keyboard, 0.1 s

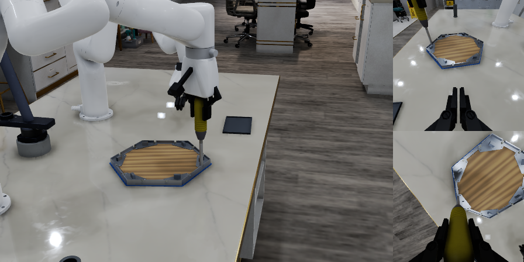R 4 434 1167, 0 100 1, -76 -1 65, 34. L -65 526 1484, -19 52 -83, -97 0 23, 4. Camera 620, -1 39 92, 100 2 0

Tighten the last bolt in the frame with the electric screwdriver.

R> x34 L> z3
